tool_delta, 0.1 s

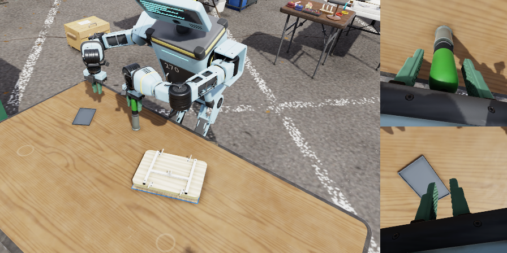R -439 930 1336, 0 100 0, 94 0 -35, 20. L -225 943 1232, 1 100 0, -82 1 57, 60. Base. Camera 1094, 5 65 76, 100 -7 0

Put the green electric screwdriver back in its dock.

R500500500 L500500479 B500500500
